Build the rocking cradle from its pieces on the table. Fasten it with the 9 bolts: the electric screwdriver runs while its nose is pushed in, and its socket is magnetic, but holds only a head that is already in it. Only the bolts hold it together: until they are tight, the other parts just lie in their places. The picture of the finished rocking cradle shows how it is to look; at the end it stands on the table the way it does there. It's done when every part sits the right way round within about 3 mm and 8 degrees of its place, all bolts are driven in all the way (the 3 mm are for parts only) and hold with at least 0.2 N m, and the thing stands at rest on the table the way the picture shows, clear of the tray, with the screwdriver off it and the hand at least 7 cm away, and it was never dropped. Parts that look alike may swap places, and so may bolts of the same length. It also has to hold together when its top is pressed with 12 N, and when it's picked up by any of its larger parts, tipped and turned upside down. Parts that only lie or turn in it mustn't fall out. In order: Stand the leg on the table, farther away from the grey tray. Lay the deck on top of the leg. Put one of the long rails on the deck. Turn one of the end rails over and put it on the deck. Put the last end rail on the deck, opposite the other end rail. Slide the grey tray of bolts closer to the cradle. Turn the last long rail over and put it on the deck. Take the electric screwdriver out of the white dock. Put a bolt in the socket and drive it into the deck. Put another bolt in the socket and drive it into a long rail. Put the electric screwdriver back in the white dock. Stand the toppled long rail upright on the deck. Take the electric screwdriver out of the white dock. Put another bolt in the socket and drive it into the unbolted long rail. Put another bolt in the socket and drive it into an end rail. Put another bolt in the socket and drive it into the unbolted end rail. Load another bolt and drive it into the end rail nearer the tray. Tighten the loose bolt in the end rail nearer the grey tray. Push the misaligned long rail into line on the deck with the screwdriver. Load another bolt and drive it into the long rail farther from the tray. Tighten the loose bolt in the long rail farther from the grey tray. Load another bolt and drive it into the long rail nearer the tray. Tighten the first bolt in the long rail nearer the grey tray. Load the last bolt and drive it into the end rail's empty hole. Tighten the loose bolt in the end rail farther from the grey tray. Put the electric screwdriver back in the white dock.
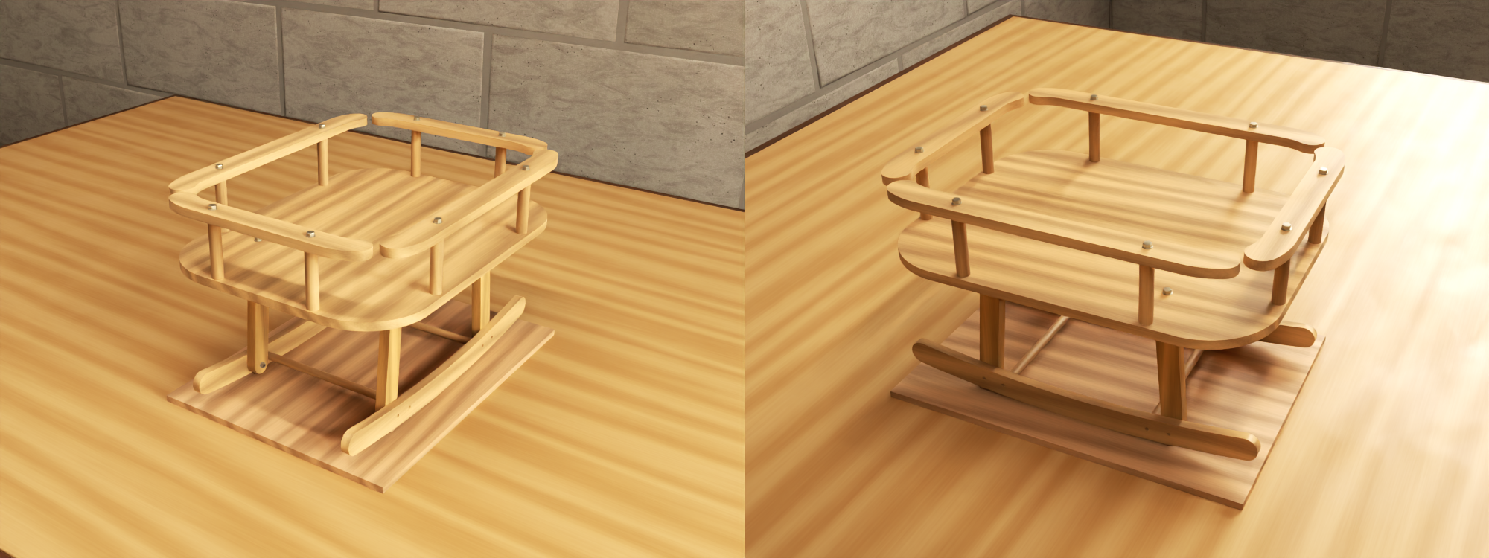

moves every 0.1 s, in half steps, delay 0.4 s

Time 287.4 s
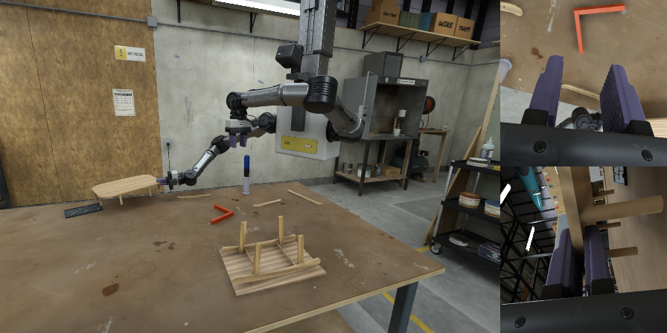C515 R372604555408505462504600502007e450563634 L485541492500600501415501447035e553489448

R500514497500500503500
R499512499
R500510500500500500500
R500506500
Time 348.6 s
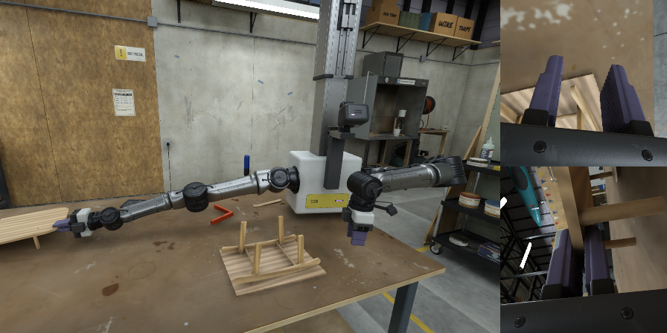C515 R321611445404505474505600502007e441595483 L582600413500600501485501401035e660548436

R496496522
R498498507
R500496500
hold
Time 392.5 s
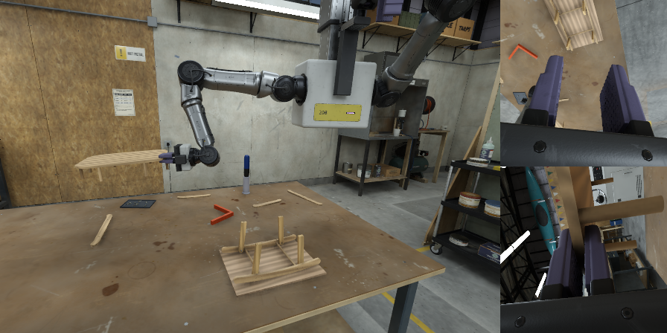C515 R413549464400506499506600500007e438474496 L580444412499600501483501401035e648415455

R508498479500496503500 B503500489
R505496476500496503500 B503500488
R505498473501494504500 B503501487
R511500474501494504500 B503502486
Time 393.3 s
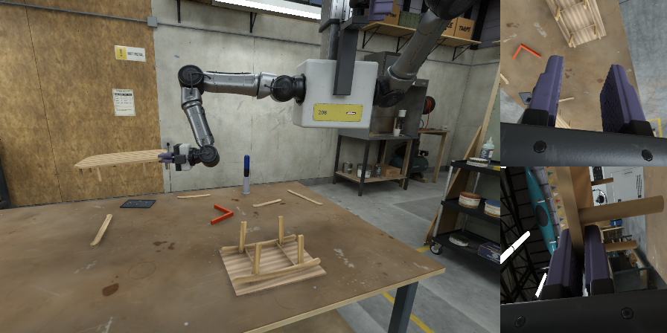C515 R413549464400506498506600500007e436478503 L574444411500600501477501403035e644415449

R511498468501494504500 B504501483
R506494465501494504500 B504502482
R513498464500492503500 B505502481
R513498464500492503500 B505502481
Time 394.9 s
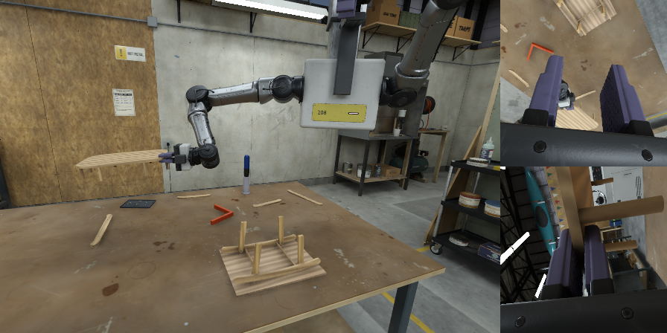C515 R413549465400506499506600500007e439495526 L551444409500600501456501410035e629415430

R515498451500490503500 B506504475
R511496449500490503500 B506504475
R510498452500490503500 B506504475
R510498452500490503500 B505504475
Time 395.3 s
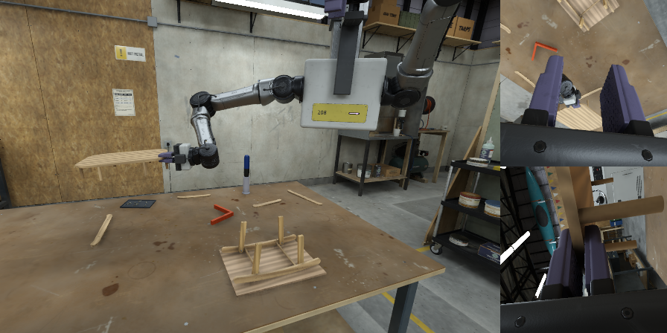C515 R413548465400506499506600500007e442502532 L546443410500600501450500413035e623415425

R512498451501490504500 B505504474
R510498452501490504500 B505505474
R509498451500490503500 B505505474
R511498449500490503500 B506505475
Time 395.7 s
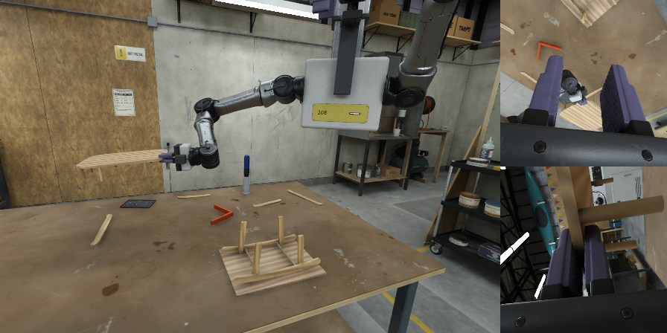C515 R413549465400506499506600500007e446508536 L538444411500600501443501418035e618415420

R508496449500490503500 B506505475
R509496451500490503500 B505505475
R510498452501490504500 B505505474
R509500451501490504500 B505505474
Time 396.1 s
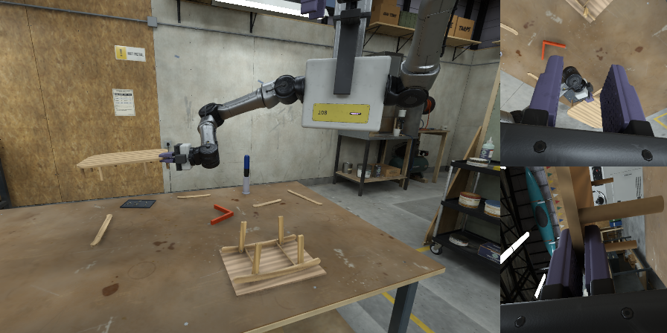C515 R413549466400506499506600500007e450513541 L533444412500600501438501422035e612415415

R506498451500492503500 B504505475
R509498451500490503500e500514470 B504505476
R509498454501490504500 B504505476
R506496451500490506500 B504505475
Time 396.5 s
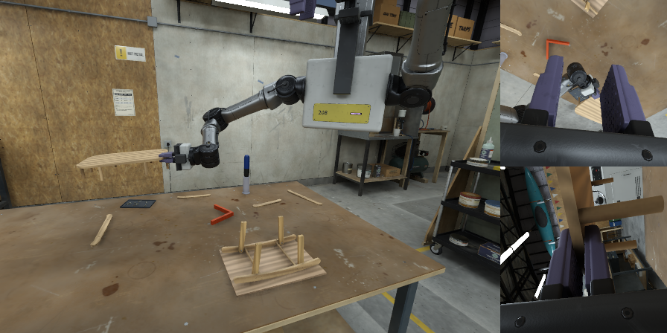C515 R413549466400506499506600500007e455519543 L527444414500600501432501427035e606415411

R508498452500492503500 B504505476
R506498454500492503500 B504505477
R506498454500492503500 B504505477
R506498454501490504500 B504505477
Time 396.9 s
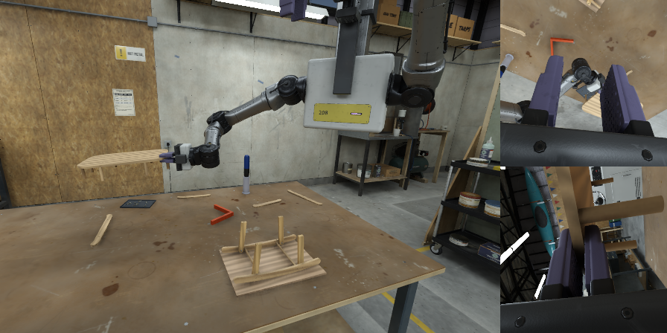C515 R413549467400506499506600500007e459522545 L521444417500600501426501433035e600415408

R506498456501490504500 B503505477
R505496458501492504500 B503505478
R506498456500492503500 B503505479
R505498455500492503500 B503505479
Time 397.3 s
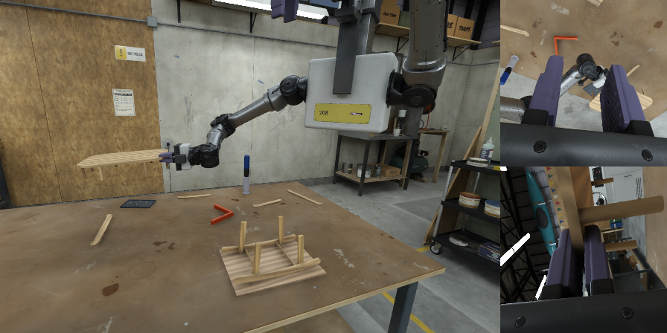C515 R413549467400506500506600500007e464526546 L516444420500600501421501438035e594415405

R506498459500492503500 B503505480
R503498462501492504500 B503505480
R503496462501494504500 B502504481
R503496462500494503500 B502504481
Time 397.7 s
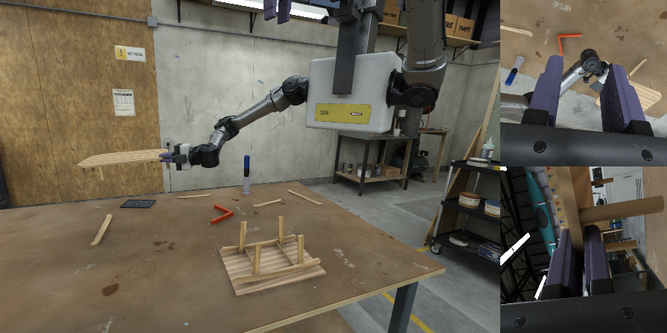C515 R413549467400506500506600500007e468529546 L511444423500600501417501444035e589415403

R504498463500492503500 B502504482
R503498465501492504500 B502504483
R503498465501494504500 B502504484
R501498469500494503500e495500477 B502504484
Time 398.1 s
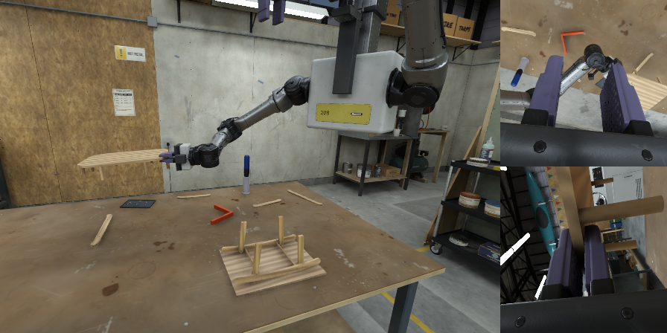C515 R413549468400506500506600500007e472531546 L508444426500600501414501449035e584415402

R503498470500494503500 B501504485
R501498472 B501503486
R504498472501496504500 B502503487
R500496473501494504500 B501503487
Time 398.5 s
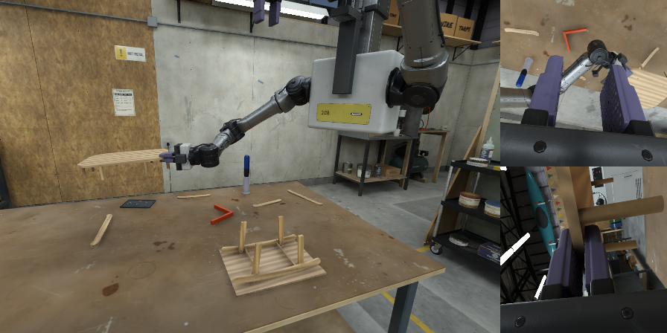C515 R413549468400506500506600500007e475533546 L505444429500600501412501453035e580415401

R501498475501494504500 B501503488
R504500480500496503500 B501502489
R499496479500496503500 B501502490
R499496482 B501502491
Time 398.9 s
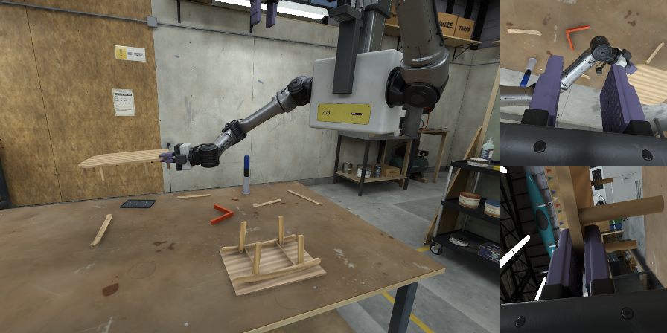C515 R413549468400506501506600500007e478533546 L503444432500600501410501457035e577415400

R501498483501498504500 B500502492
R501498483501498504500 B500502493
R502498487501496504500 B501502494
R498496489 B501501494
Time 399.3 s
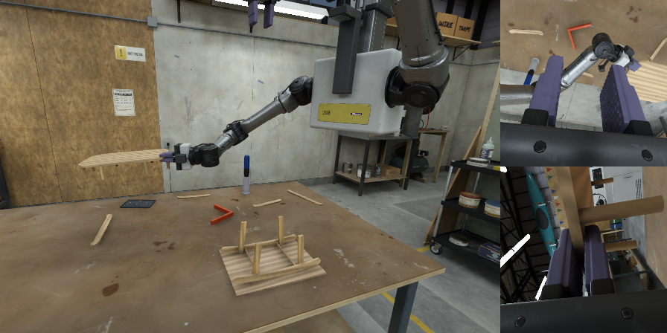C515 R413549468400506500506600500007e480534546 L502444434500600501408501460035e574415400

R499496490 B500501495
R500498494500500503500 B500501496
R502500496500498503500
R499498496 B500500499
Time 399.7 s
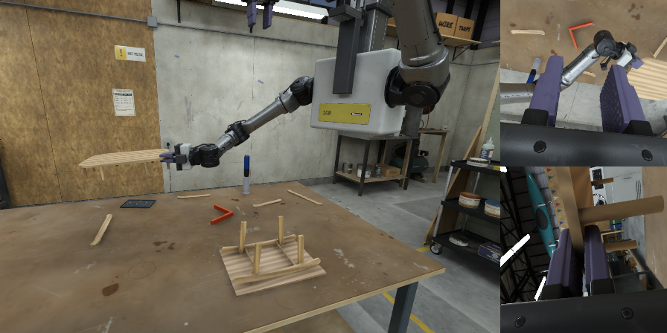C515 R413549468400506501506600500007e481534545 L501444436500600501408501462035e572415400

hold
R500498500
hold
hold
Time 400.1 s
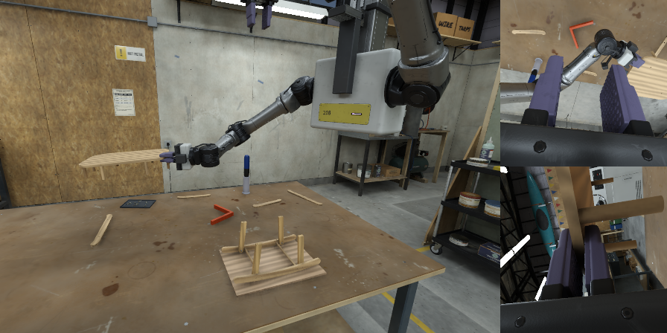C515 R413549468400506501506600500007e482534545 L500444436500600501407501463035e571415400

hold
hold
hold
hold
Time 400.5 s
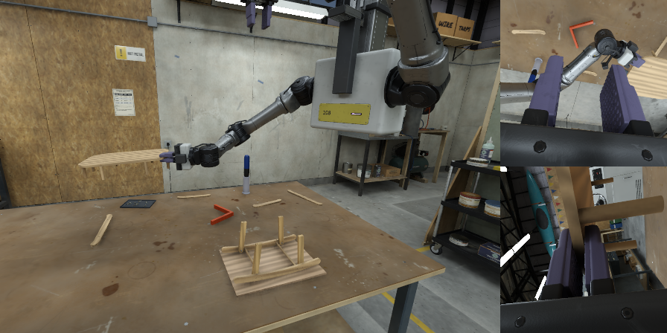C515 R413549468400506500506600500007e482534545 L500444437500600501407501463035e571415400

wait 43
R499504501 L500498500500496500524
R497522503 L503492497501484501500
R497544506 L510490491503468503500
R498568510501498504500 L521496478506452503500
R500584511 L531508469508440503500e548482469
R500596511500498503500 L537522458508434503500
R497598508 L542534448508434503500
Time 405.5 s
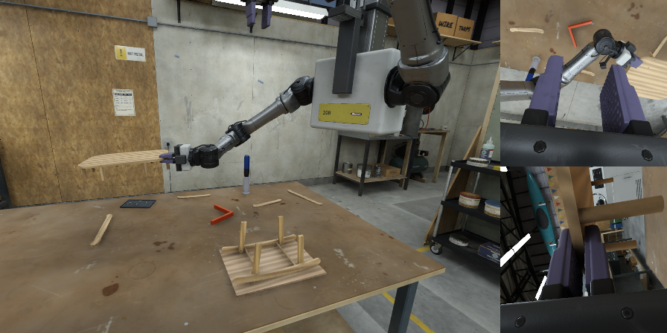C515 R412551469400506500506600500007e482535545 L501443436500600501409500459035e572415400

R493596510501498501500e518524472 L546544441510434502500e569492445
R493592510 L552550441511434500500
R494590508501498504500 L553556446511434500500
R498588504 L553558448511436500500e566514445
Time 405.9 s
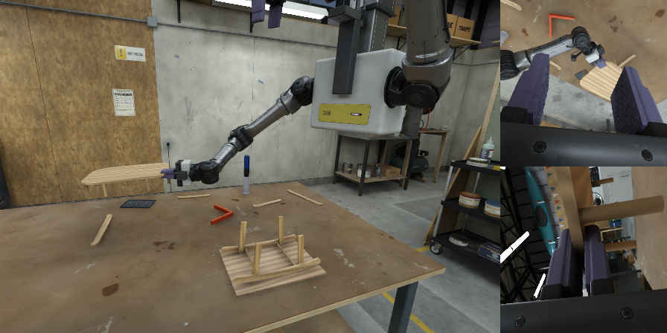C515 R412566471400505499505600500007e486541543 L506444431497600505429501429056e582412393

R500572503 L552556447513436499500
R499554501 L549556444513438499500
R499544501 L549556441511440498500e563534445
R501534501 L552558441511442498500
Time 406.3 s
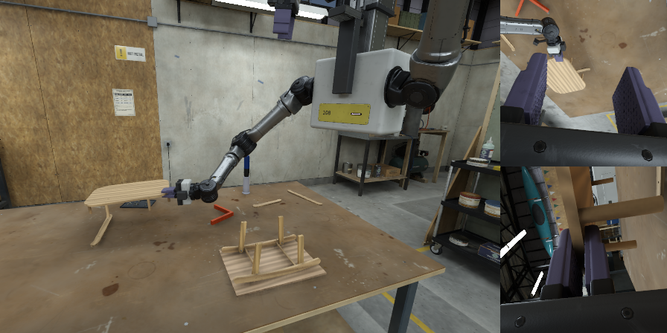C515 R410589473400505496505600500007e491547536 L517456418491599510477507403059e597411381

R501518501 L551562443514444498500e564542449
L549564447514444498500e562550449
L547566448514444498500e560558450
L547568448516444496500e560566453
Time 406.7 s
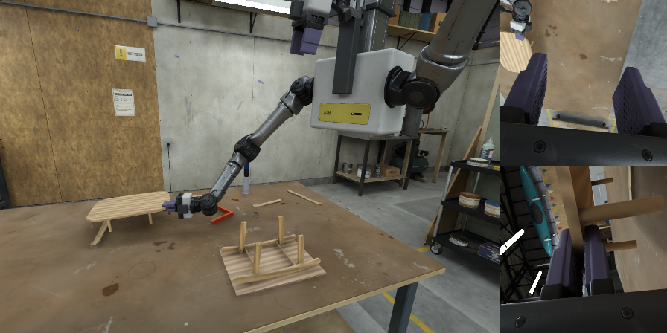C515 R410603473400505496505600500007e494551526 L529468406486598513523516404059e611416370

L546568447514446495500e560576453
L543566447514446495500e558580457
L543564447514446495500e562582464
L546566447517446495500e566588472
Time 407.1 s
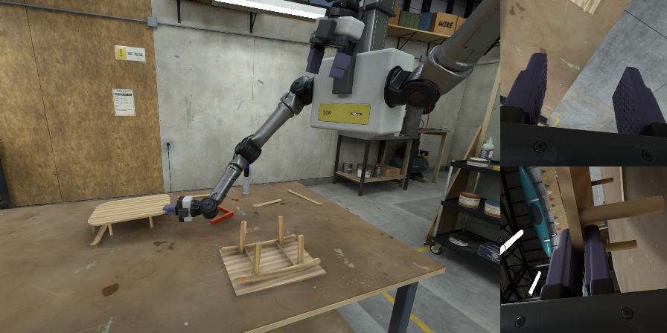C515 R410606473400505497505600500007e495551524 L540482394481597517561525425059e625427359

L547568448517446495500
L549568450517446495500e568582489
L547568448517446492500
L547570448517446492500e565572503
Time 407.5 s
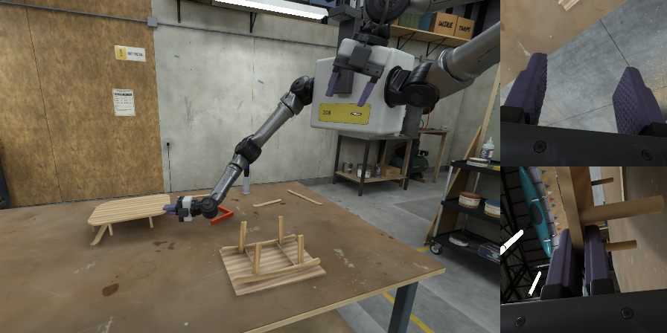C515 R410605473400505497505600500007e495551524 L548495384478596519584529454059e638444350

L545570451519446494500
L545572451520444492500
L545572451522442491500
L542574454522442491500e547550516
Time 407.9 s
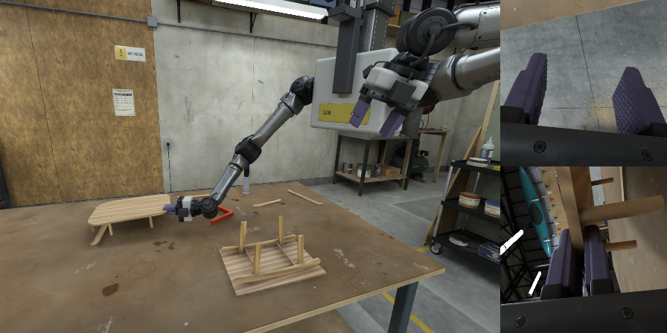C515 R410606473400505497505600500007e495551524 L560511371473594522596527500059e653461347

Re497498503 L537576460522442491500
L528570469522446491500
L515550481519458494500
L506530492512472495500
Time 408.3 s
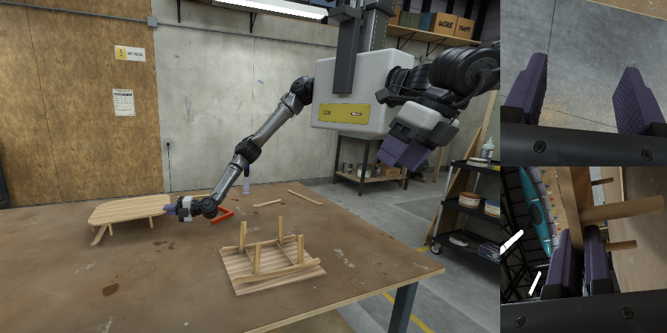C515 R410606473400505497505600500007e495551524 L570527360469592524588518543059e665474349

L503512497506486497500
L499502499
hold
hold
